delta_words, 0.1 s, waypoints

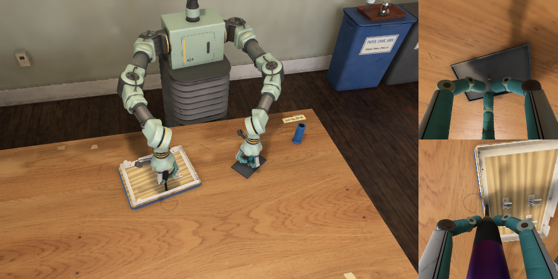R -160 1038 766, -1 100 3, 20 -3 98, 24, tips 0 -22 144, 17 8 144, -17 9 144. L 198 1138 924, 0 100 0, 49 0 87, 12, tips 0 14 133, 12 -7 133, -12 -7 132. Base. Camera 1165, 1 73 68, 100 -2 0

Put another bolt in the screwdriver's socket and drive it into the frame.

R down 5 away 1 tipaway 0 close 14t502525485i468479472m522486485 L left 1 tipaway 0 close 1t500500500i500500500m500500500 B500500500
